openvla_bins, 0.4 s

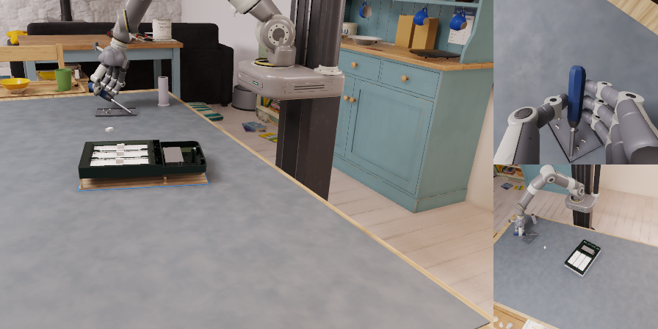R -552 -284 1750, -43 85 31, 36 -16 92, 21, tips 0 -24 175, 30 21 177, 0 21 178, -30 20 178. Base. Camera 490, 5 -93 -37

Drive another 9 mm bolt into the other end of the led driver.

128 128 128 128 128 128 10 128 128 128 128 128 128 128 128 128 128 128 128 128 128 128
